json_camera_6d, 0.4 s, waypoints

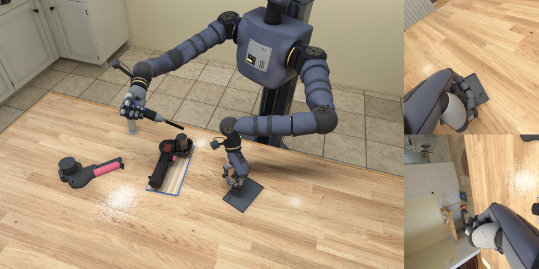R -225 -66 990, 29 44 -85, -53 82 24, 0, tips 35 65 102, 20 40 67, 6 37 69, -9 31 65, -21 29 64. L 101 185 1168, -33 75 58, -73 -59 35, 0, tips 17 -39 106, 19 -51 108, 7 -45 63, -10 -43 56, -22 -42 51. Base. Camera 1016, 0 -71 -70
{"right": {"position": [-0.225, -0.066, 0.990], "rotation": [-0.797, -0.381, -0.469, -0.529, 0.815, 0.235], "gripper": 0.000, "thumb": [0.035, 0.065, 0.102], "index": [0.020, 0.040, 0.067], "middle": [0.006, 0.037, 0.069], "ring": [-0.009, 0.031, 0.065], "little": [-0.021, 0.029, 0.064]}, "left": {"position": [0.101, 0.185, 1.168], "rotation": [-0.604, 0.304, -0.737, -0.727, -0.589, 0.353], "gripper": 0.000, "thumb": [0.017, -0.039, 0.106], "index": [0.019, -0.051, 0.108], "middle": [0.007, -0.045, 0.063], "ring": [-0.010, -0.043, 0.056], "little": [-0.022, -0.042, 0.051]}, "base": [0.000, 0.000, 0.000]}

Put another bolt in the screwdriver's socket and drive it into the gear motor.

{"right": {"position": [-0.224, -0.067, 0.990], "rotation": [-0.799, -0.376, -0.470, -0.526, 0.815, 0.243], "gripper": 0.000, "thumb": [0.033, 0.070, 0.100], "index": [0.020, 0.045, 0.053], "middle": [0.006, 0.044, 0.052], "ring": [-0.011, 0.042, 0.055], "little": [-0.022, 0.039, 0.049]}, "left": {"position": [0.063, 0.099, 1.179], "rotation": [-0.760, -0.049, -0.648, -0.314, -0.846, 0.432], "gripper": 0.000, "thumb": [0.020, -0.052, 0.099], "index": [0.022, -0.039, 0.099], "middle": [0.007, -0.045, 0.063], "ring": [-0.010, -0.042, 0.056], "little": [-0.022, -0.042, 0.051]}, "base": [0.000, 0.000, 0.000]}
